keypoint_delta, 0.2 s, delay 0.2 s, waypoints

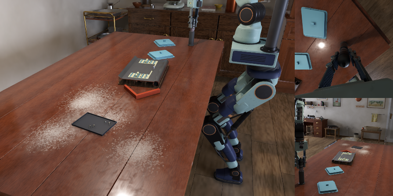R 332 398 1807, -1 100 1, 79 0 62, 36. Base. Camera 554, 0 49 87, 100 0 0

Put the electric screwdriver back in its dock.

R499501500530501522474501478 B500500500
